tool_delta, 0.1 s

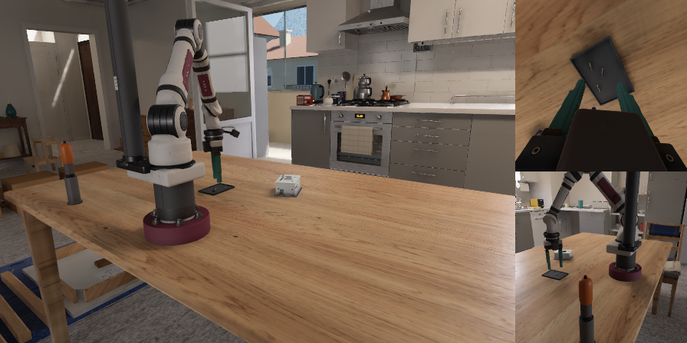R -156 323 1192, 2 100 -1, -33 2 95, 49. Camera 372, -1 25 97, 100 3 0

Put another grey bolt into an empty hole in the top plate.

R503501513498501499500
